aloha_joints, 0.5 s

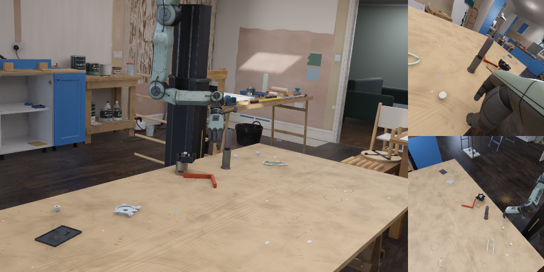R joints -114 -11 104 -36 -86 86, 41 375 61, -4 8 -100, 87 50 1, 20, tips 19 28 149, 20 84 150, 8 52 89, -13 49 80. Torso joints 755. Base. Camera 1861 1713 615, -76 -61 -22, -63 77 7
[-1.991, -0.183, 1.820, -0.637, -1.497, 1.502, 0.18, 0.019, 0.028, 0.149, 0.020, 0.084, 0.150, 0.008, 0.052, 0.089, -0.013, 0.049, 0.080, 0.755, 0.000, 0.000, 0.000]

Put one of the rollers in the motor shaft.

[-1.987, -0.185, 1.821, -0.635, -1.494, 1.498, 0.18, 0.019, 0.029, 0.149, 0.020, 0.084, 0.150, 0.008, 0.052, 0.089, -0.013, 0.048, 0.079, 0.755, -0.041, 0.000, -0.001]
